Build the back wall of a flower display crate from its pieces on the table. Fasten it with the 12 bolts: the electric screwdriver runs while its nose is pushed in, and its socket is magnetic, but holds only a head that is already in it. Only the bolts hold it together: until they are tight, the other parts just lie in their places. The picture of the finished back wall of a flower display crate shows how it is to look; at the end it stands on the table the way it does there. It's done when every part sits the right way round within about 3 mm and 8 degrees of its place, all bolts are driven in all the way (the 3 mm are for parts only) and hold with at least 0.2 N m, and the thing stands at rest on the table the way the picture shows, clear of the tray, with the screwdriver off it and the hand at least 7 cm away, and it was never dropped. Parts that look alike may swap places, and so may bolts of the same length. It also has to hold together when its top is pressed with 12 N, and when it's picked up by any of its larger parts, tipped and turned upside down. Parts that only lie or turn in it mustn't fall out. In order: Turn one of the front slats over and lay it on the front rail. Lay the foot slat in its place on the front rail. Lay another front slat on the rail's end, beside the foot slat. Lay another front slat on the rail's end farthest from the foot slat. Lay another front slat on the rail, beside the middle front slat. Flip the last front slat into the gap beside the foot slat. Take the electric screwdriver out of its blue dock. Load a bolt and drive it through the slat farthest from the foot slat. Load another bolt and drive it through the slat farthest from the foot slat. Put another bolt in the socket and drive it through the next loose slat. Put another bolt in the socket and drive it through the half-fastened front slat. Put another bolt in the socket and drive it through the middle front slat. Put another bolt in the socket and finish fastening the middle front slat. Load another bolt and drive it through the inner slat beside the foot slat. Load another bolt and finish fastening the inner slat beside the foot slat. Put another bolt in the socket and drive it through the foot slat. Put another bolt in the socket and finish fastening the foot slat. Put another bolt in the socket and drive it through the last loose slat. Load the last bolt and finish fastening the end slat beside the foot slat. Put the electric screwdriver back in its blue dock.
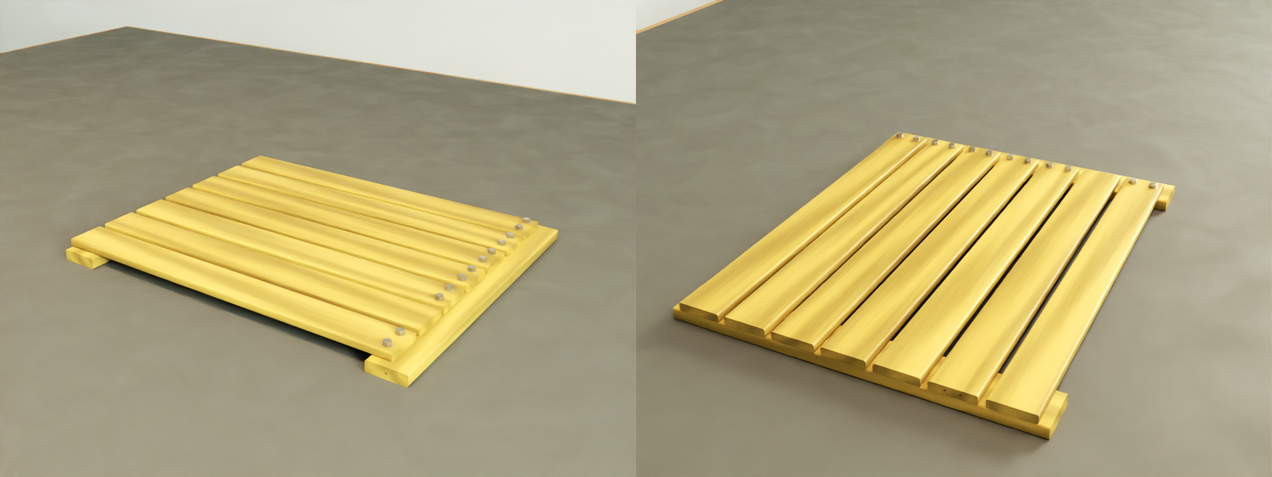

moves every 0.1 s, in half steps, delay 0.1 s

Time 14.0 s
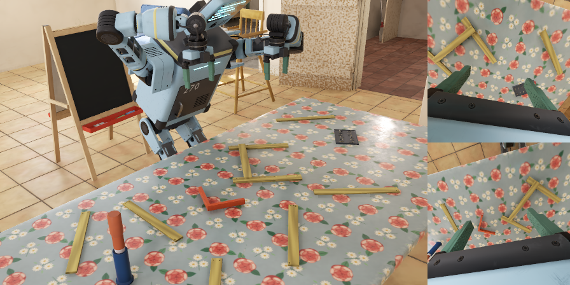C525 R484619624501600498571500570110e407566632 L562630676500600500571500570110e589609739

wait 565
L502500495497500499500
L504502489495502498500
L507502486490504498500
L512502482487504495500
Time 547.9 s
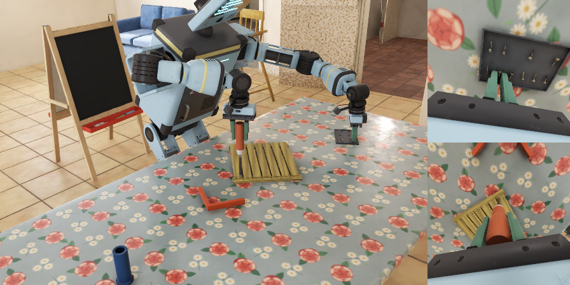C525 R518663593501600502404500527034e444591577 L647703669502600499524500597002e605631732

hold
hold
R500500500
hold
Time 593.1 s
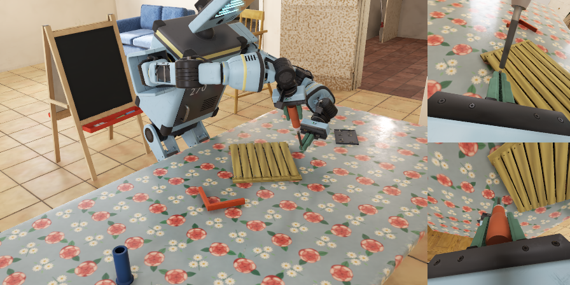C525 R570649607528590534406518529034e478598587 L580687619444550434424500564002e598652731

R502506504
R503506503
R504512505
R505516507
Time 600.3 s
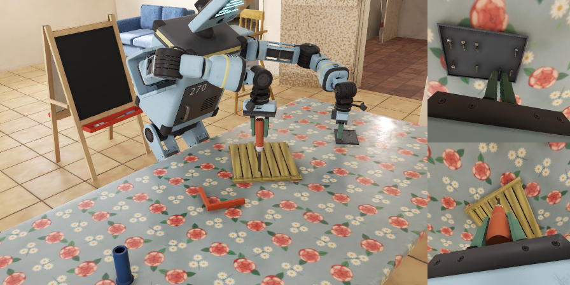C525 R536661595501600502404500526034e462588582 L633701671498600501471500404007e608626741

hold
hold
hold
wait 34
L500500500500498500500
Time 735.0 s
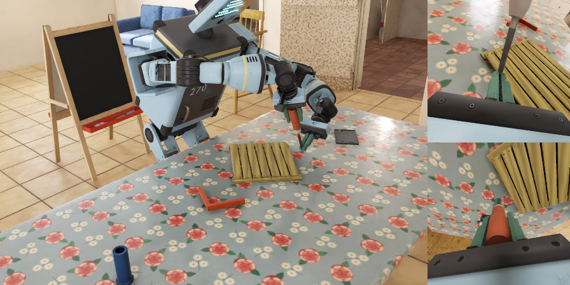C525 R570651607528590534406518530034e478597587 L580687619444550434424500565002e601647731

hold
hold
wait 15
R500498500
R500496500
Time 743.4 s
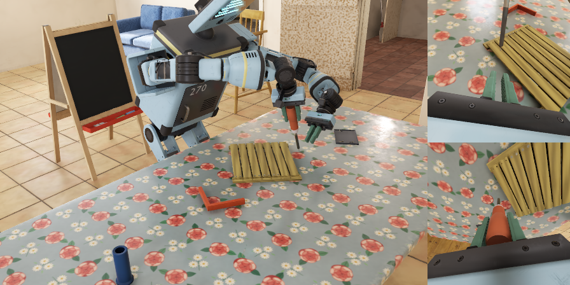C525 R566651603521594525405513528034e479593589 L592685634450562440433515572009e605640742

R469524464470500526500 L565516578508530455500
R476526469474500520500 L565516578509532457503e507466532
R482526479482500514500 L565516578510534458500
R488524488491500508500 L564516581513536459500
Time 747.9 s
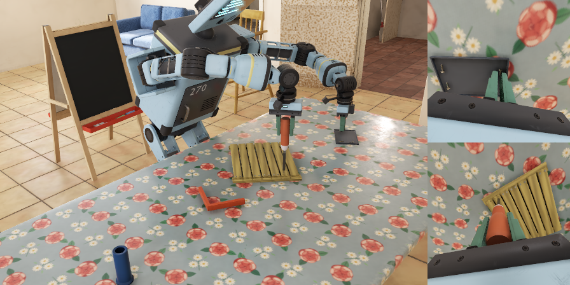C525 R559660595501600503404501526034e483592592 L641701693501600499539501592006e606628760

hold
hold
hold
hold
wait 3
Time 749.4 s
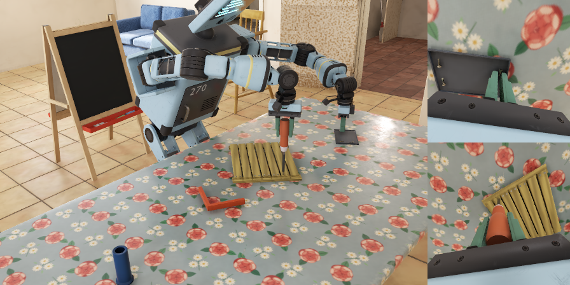C525 R558661594501600503404501526034e482592591 L642703693501600500530500596006e606629759

R500504500 L499504498
R500504500
R500504500 L499504498
R500504500
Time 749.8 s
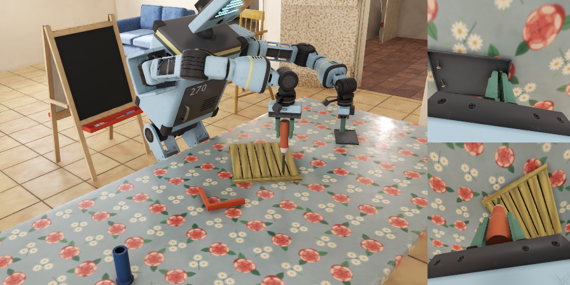C525 R558662594501600503404501526034e482593591 L642703693501600500530500596006e606629759

R500506500
hold
hold
hold
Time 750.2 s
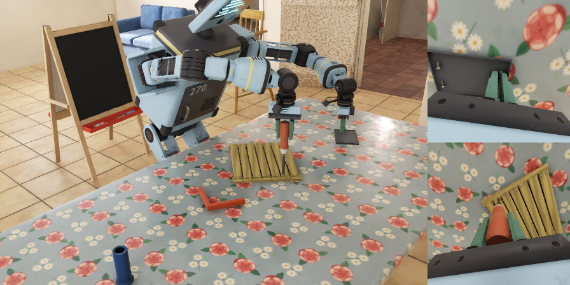C525 R559663594501600503404501526034e482593591 L642703693501600500530500596006e606629759

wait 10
R500502500 L500502500500500500497
R500506500
R500508500
R500512500 L500502500500500500505
R500514500
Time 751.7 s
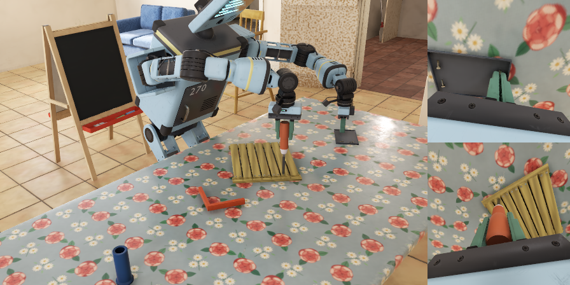C525 R558664594502600503404501527034e482594591 L641703693501600499530500596002e606629759

hold
L500502500500500500497
hold
R500510500
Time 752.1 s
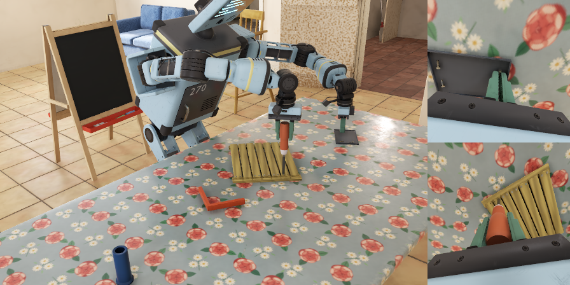C525 R559664594501600503404501527034e483594591 L641703693501600499530500596002e606629759

hold
hold
L502502499500500500509
R500510500
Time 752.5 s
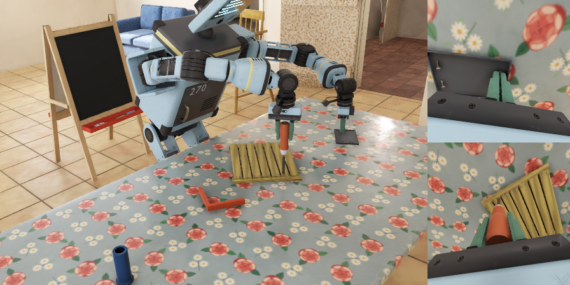C525 R559664594501600503404501527034e483594591 L641703693501600499530500596002e606629759

L500496500
L500490500
R498510501 L498480495
L492472491499498503509
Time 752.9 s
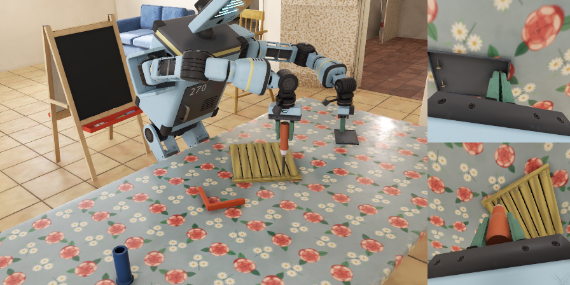C525 R559664594501600503404501527034e483594591 L641702693501600499530500596002e606628759

L477472482499494507500
R500510500 L458478470497490512500
R500512500 L440486452495488518500
L424494442494484522500
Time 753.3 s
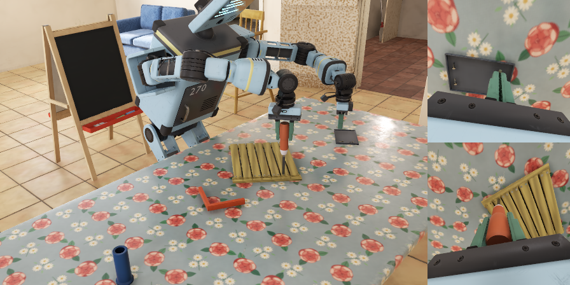C525 R559665594501600502404501527034e483594591 L635696688495600497524504597002e607628758

L415500437496482526500e503506468
L415500435494482527500
L415500435494482527500
L415500435497480528500
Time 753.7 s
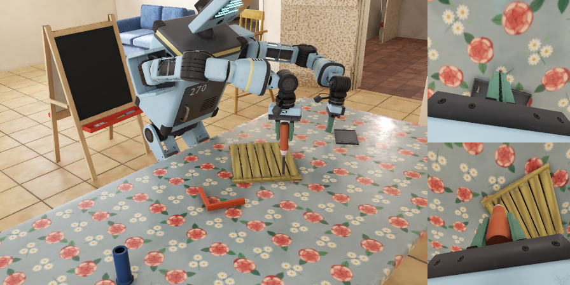C525 R559665594502600502404501527034e483594591 L619696676480598492512510599002e607629752

L414500433497480528500
L414498433497482528500
L412498434499484527500
R500510500 L414496433499484527500e493516455
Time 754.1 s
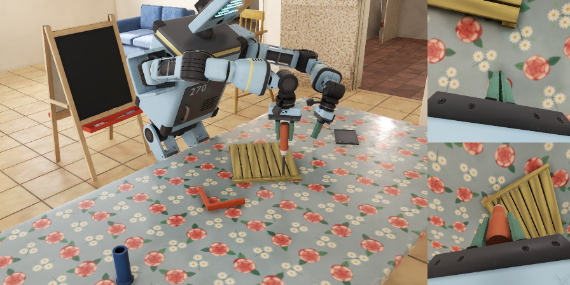C525 R559665594502600502404501527034e483594591 L599696662462591486495513599002e606634744

L415498435499484529500
L416498434501484528500
R500512500 L415498435501484528500
L416496434501484528500
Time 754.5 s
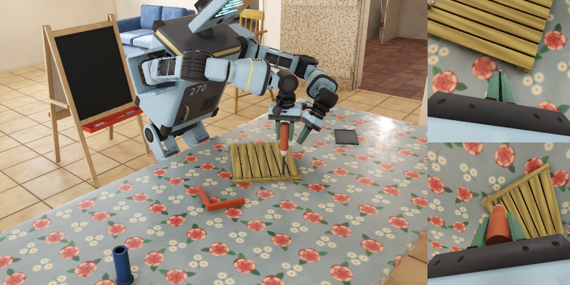C525 R559665594501600502404501527034e483594591 L578695646444581480479509597002e603640731

L421496439503486527500
L428500446503488523500
L447506458501490517500
L466512473501494513500
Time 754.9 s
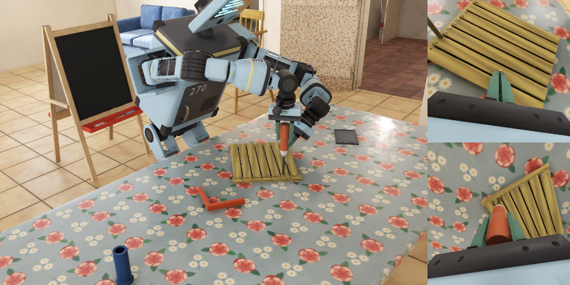C525 R559665594501600503404501527034e483594591 L563695635433571477469502595002e600645723

L483516486501496508500
L494518496
L500516500
R500510500 L502512499
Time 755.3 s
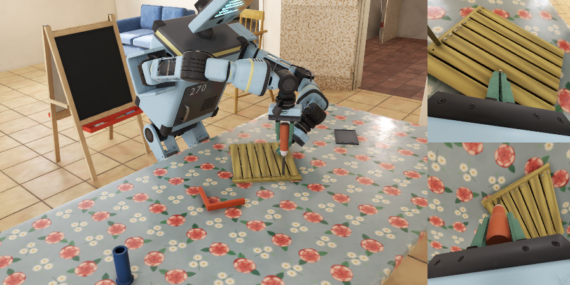C525 R559665594501600503404501527034e483594591 L558698631430566475466499594002e597649720

R500512500 L502508499
hold
L500506500499500498500
hold
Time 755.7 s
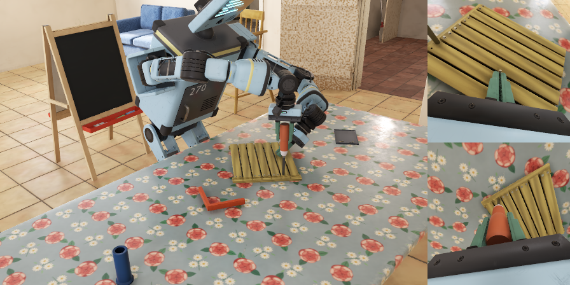C525 R559665594501600502404501527034e483595591 L558699631429566475466500594002e597649720

hold
hold
hold
hold
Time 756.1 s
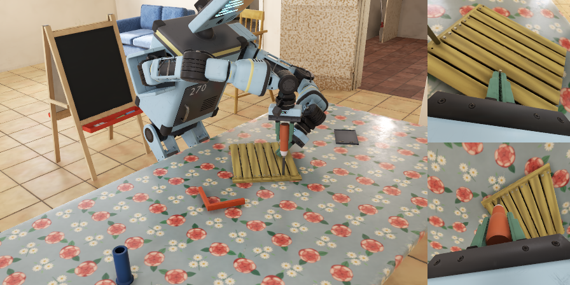C525 R559665594501600502404501527034e483595591 L558699631430566474466500594002e597649720

hold
hold
hold
hold
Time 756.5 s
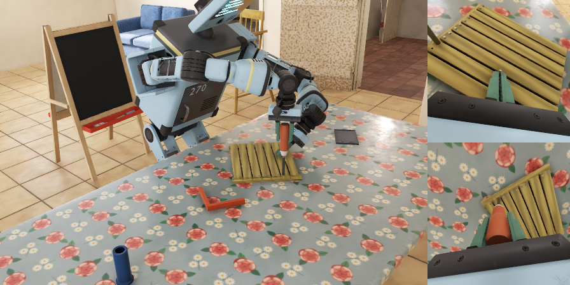C525 R559665594501600502404501526034e483595591 L558699631430566474466500594002e597649720

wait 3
R499506498
R499494498
R497484499
R498478501
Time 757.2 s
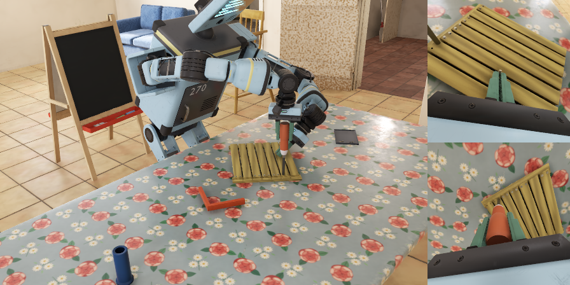C525 R558664594502600503404501526034e482594591 L558699631430566474466500594002e597649720

R500468500499500503500
R503472501
R503474501502500499500 L502504499
R504468505505500496500 L502498499
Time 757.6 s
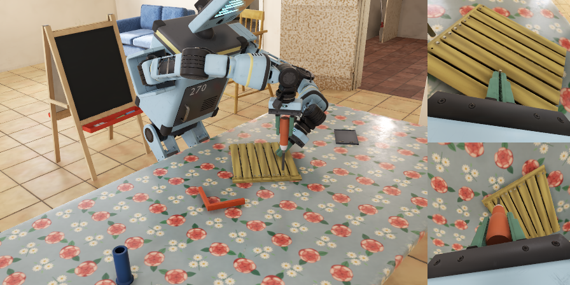C525 R559658594501600503404500526034e482591592 L558699631430566474466500594002e597649720

R509462511509500492500 L507490497500496500500e505488502
R517460523518500486500 L517478490497488503500
R525462533523500479500 L533470481494476507500
R530468539528500475500 L553468472491464510500
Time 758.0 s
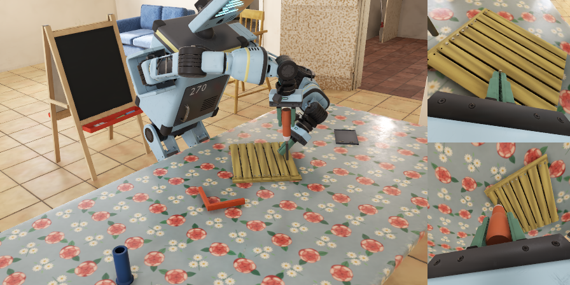C525 R562650599512598515404507527034e479590590 L562694629431564467457501590002e598647722

R530472539531500476500 L567468464489454514500
R526480534526500480500 L572472464488452516500
R519490524518500486500 L562478468489456516500
R512498517509500492500 L546484475492468512500
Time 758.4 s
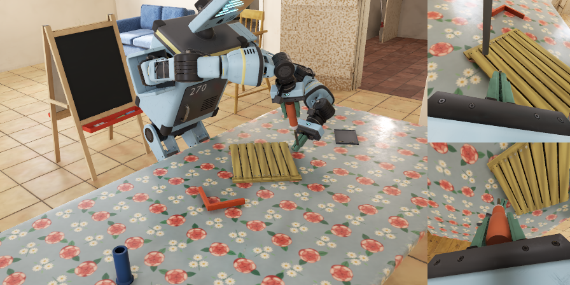C525 R567646605525592531406516529034e477593587 L575689622439555443432501574002e599648728

R506502508505500496500 L527490486495480509500
L513496494
L504500498
hold
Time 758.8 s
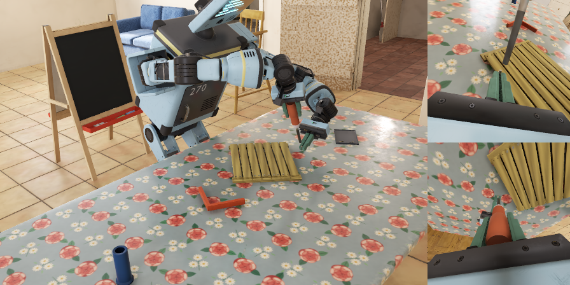C525 R569646607528590534406518530034e477595587 L580687619444550434423500564002e599650731

hold
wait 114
R501506497
R503512497
R504514498
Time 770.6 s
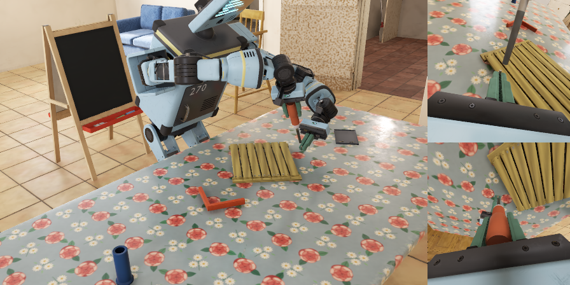C525 R569647607527590534406518529034e477596587 L580687619444550434424500565002e599650730

R504512500
R503510501 L500498500
R501506502
R502506504
